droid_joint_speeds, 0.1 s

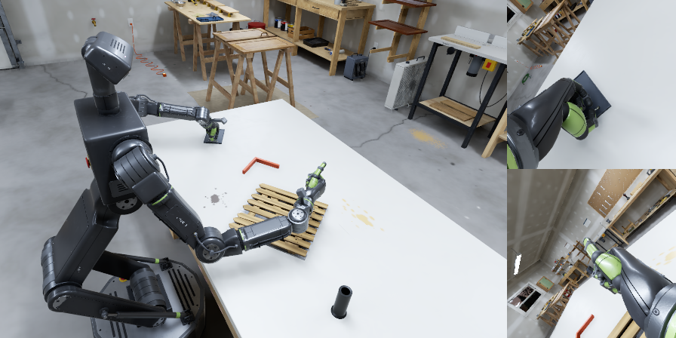R joints 26 23 3 71 114 -48 1, 620 -246 220, 25 96 9, 95 -27 15, 0, tips 68 93 79, 22 37 69, 6 32 59, -11 29 56, -27 38 69. L joints 41 54 -54 89 27 -74 85, 532 412 10, 3 -3 -100, -66 -75 0, 0, tips 17 -37 106, 18 -58 108, 7 -43 74, -10 -40 66, -22 -39 59. Torso joints 396. Base. Camera -56 -1004 942, 41 70 -59, 88 -48 4

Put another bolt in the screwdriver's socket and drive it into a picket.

[0.00, 0.00, 0.00, -0.01, 0.00, 0.00, -0.01, 1.00, 0.000, 0.000, 0.000, 0.000, 0.000, 0.000, 0.000, 0.000, 0.000, 0.000, 0.000, 0.000, 0.000, 0.000, 0.000, 0.00, 0.00, 0.00, 0.00, 0.00, 0.00, 0.00, 1.00, 0.000, 0.000, 0.000, 0.000, 0.000, 0.000, 0.000, 0.000, 0.000, 0.000, 0.000, 0.000, 0.000, 0.000, 0.000, 0.000, 0.000, 0.000, 0.00]
